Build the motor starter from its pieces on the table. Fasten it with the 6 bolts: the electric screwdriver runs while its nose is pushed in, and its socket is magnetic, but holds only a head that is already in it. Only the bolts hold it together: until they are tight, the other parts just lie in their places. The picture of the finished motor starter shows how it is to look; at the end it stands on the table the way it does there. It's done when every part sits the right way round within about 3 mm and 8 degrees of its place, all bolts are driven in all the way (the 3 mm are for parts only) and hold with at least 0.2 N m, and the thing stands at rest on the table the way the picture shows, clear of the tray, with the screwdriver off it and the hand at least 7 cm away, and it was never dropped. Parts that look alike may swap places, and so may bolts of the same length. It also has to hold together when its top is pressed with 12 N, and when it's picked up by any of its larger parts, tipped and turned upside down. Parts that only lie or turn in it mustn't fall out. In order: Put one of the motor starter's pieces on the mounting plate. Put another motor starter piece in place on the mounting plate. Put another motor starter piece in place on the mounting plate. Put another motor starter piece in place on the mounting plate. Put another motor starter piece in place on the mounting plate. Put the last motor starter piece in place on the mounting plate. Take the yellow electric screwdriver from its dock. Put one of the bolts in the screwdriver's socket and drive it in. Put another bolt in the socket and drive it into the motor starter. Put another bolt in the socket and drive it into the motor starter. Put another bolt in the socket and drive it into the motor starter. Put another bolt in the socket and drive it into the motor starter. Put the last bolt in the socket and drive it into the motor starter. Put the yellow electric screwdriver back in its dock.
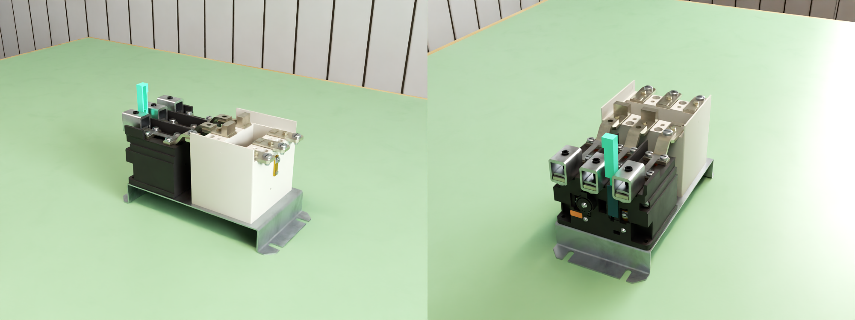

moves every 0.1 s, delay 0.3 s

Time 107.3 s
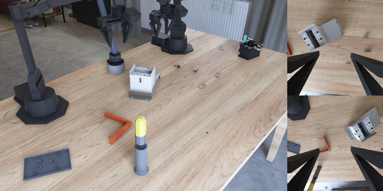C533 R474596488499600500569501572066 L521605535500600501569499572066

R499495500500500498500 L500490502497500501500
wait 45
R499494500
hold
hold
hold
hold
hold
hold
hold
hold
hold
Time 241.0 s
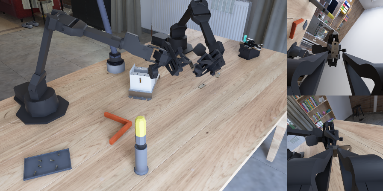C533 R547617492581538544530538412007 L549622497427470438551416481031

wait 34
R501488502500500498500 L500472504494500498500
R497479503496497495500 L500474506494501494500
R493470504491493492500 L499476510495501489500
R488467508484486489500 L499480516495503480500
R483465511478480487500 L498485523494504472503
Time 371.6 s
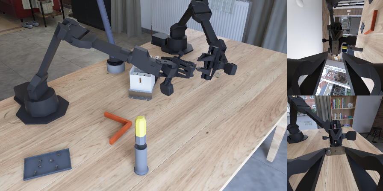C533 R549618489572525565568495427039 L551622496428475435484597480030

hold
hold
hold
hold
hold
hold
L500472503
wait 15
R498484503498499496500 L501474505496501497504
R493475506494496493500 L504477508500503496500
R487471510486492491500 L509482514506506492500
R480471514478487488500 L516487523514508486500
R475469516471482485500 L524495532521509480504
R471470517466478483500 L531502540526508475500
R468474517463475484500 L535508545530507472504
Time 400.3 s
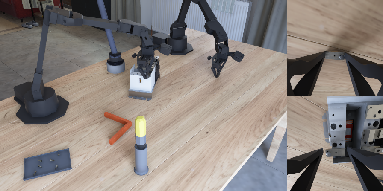C533 R503641507509600505521494598050 L597666554512599511553484584039

R488454483502504496500
R479458472502507497500
R471464462502510499500
R465470455502513500500
R461473452501514500500
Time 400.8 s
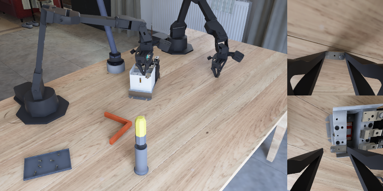C533 R500633503508600505524493597050 L597666554512599511553484584039

R459475450501515500500
R458477448501516499500
R458479445501517498500
R458481444500518497500
R458483444499519497500
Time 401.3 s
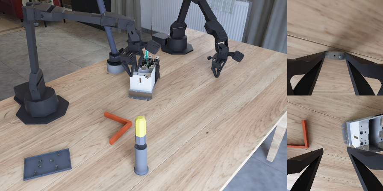C533 R488628487505600505538493592050 L597666554512599511553484584039

R458484445498519495500
R459485445497520494500
R461485449496519493500
R464485455496518493500
R470487465496514494500
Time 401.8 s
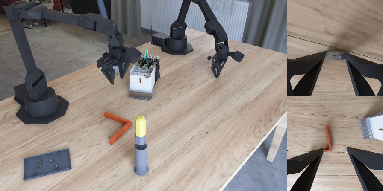C533 R473625466506600504559494580050 L597666554512599511553484584039

R477488474496511495500
R485490484
hold
R497493496499502497500
R501495498
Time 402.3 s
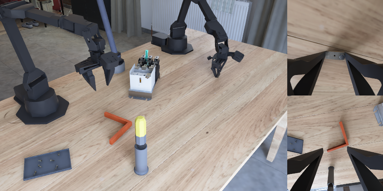C533 R461623451510599498574494567050 L597666554512599511553484584039

hold
hold
R501495500
L503500503
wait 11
L504492500499500499500
L505480496496500498500
L503470492495498498500
L498462489494496498500
L489460482495491499500
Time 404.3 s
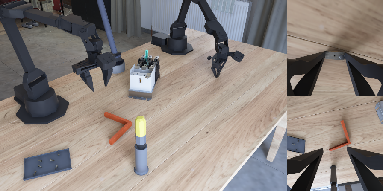C533 R460623450511599498575493566050 L597666554512599511553484584039

L478466476497485499500
L465473468498478500500
L454481462498472500500
L446488459499468500500
L442490457499467500500
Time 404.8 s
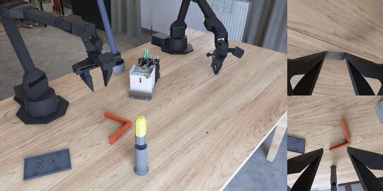C533 R460623450511599498575493566050 L594659550511599512542485589039

L441490456499466499500
L441491456499466498500
L441491456498466498500
L440489456496466498500
L439488457495466498500
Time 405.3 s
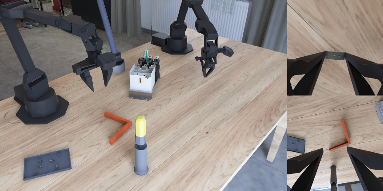C533 R460623450511599498575493566050 L572656534505599516493485599039

L439488459493466499500
L442491464493468500500
L448494471493472500500
L460500478495480501500
L472506483496487501500
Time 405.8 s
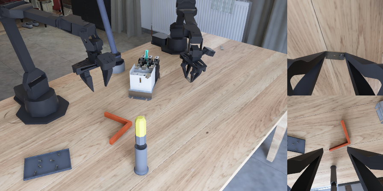C533 R460623450511599498575493566050 L552654520501599513450489586039

L484510489498493501500
L494511494499496501500
L498507497
L500501497499499500500
hold
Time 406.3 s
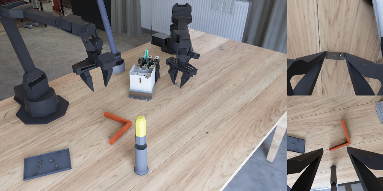C533 R460623450511599498575493566050 L539659513498599510431491572039

hold
hold
L500492497
hold
hold
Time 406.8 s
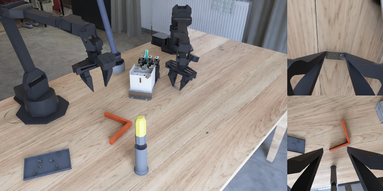C533 R460623450511599498575493566050 L539661513498599511431491571039

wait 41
L500492497
L500493496
L499495495497500501500
L499499495
L498503495498500501500
L498507497500501500500
L498508498
L498504498
L498499498
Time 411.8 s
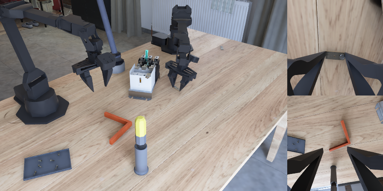C533 R460623450511599498575493566050 L539662512498599510431491571039

L498497497
L499498498499501500514
hold
hold
hold
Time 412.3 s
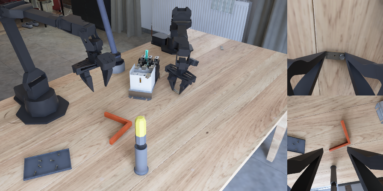C533 R460623450511599498575493566050 L539666512498599511431490572039

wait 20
L499488497497501500500
L500473495495501500500
L501459493493500500500
L502450494493499500500
L505442498493498500500
L511439507496496500500
L519441519498495500500
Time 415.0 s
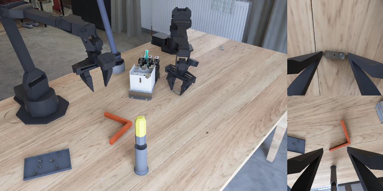C533 R460623450511599498575493566050 L539666513498599512431490572053

L528446532501494500500
L534449540501493499500
L538451546501492499500
L539452548499491499500
L539453550498490499500
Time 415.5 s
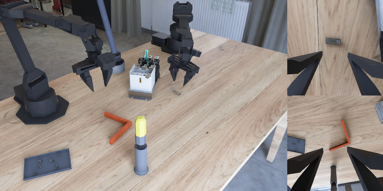C533 R460623450511599498575493566050 L544654520498599516428488568053

L538454551496490499500
L537456552494489498500
L537458552492489498500
L538460551491489497500
L538461551490488497500
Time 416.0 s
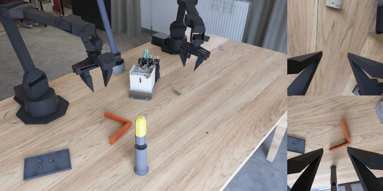C533 R460623450511599498575493566050 L557644537498598521421485560053

L538463551488488496500
L537463552487487494500
L536463554485487493500
L534464554485487492500
L532467553484487491500
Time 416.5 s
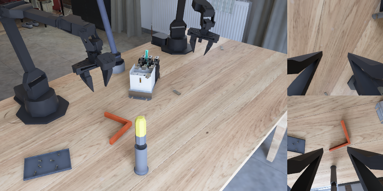C533 R460623450511599498575493566050 L571634557498599514413491548053

L528472548485488491500
L521478537488490492500
L515484526491493494500
L508488515
hold
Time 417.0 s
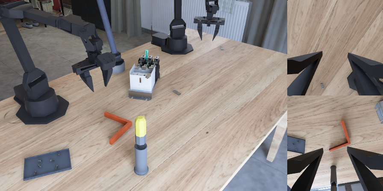C533 R460623450511599498575493566050 L584624577506600499406506533053

L502494502
L501495499
hold
hold
hold
